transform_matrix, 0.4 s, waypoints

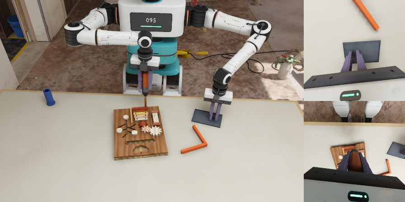R 343 -15 174, 0 -1 -100, 13 99 -1, 33. L 382 337 20, 1 0 -100, -18 -98 0, 16. Base. Camera 1364 76 975, -75 -4 -66, -6 100 0
right matrix: -0.992 0.127 -0.003 0.343 0.127 0.992 -0.007 -0.015 0.002 -0.008 -1.000 0.174; gripper: 0.033
left matrix: 0.984 -0.181 0.006 0.382 -0.181 -0.984 0.000 0.337 0.006 -0.001 -1.000 0.020; gripper: 0.016
base: 0.000 0.000 0.000

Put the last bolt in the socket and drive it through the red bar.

right matrix: -0.992 0.127 -0.003 0.343 0.127 0.992 -0.007 -0.015 0.002 -0.007 -1.000 0.175; gripper: 0.023
left matrix: 0.989 -0.150 0.007 0.364 -0.150 -0.989 0.002 0.340 0.007 -0.003 -1.000 0.029; gripper: 0.015
